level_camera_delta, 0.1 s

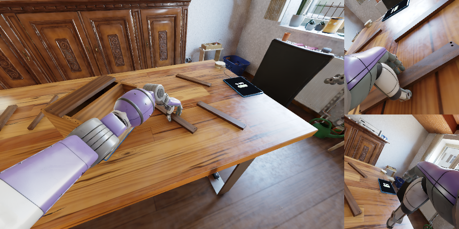R 425 213 285, -3 85 53, 16 -52 84, 96, tips 15 -12 123, 21 106 124, 4 106 125, -13 107 122. L 9 500 528, 1 100 0, -69 1 -72, 50, tips 15 -15 125, 24 -81 126, 6 -78 126, -10 -40 66. Base. Head 11 43. Camera 516, 0 68 73, 100 0 0

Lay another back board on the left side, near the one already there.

R500500500500500500500t500500500i500500500m500500500r500500500 L500500500500500500492t500496500i500505500m500506500r500500500 E499500
